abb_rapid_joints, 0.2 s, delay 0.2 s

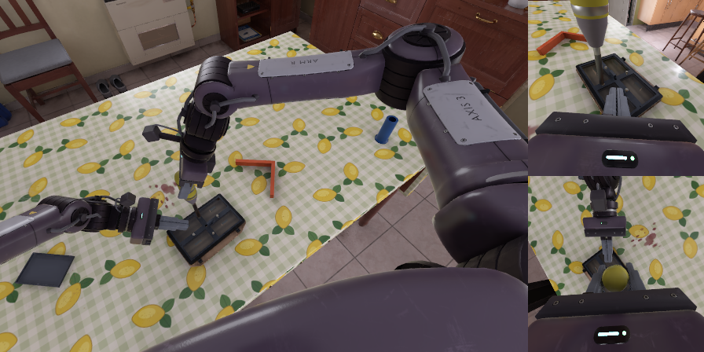R joints 90 25 -100 94 -56 6 81, 492 44 175, 4 43 -90, 98 -17 -4, 37. L joints 67 40 -110 70 -26 52 -151, 465 84 39, -22 -86 -47, -97 26 -1, 1. Torso joints 742. Base. Head -20 55. Camera 124 -24 682, 54 -20 -82, -34 -94 0
T_ROB_R: MoveAbsJ [90.2,24.7,-99.6,94.1,-55.6,6.0,80.8], vmax, fine, tool0;
T_ROB_R: g_MoveTo 36.7;
T_ROB_L: MoveAbsJ [67.3,39.6,-109.7,70.4,-26.2,52.5,-151.1], vmax, fine, tool0;
T_ROB_L: g_MoveTo 0.6;
Set_torso [742.2];
Set_base [0.0,0.0,0.0];
Set_head [-20.1,55.0];

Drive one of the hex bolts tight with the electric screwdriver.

T_ROB_R: MoveAbsJ [89.6,24.4,-99.9,93.3,-55.2,5.8,80.1], vmax, fine, tool0;
T_ROB_R: g_MoveTo 0.0;
T_ROB_L: MoveAbsJ [67.1,39.3,-109.9,70.0,-26.3,52.5,-151.1], vmax, fine, tool0;
T_ROB_L: g_MoveTo 5.3;
Set_base [0.0,0.2,0.0];
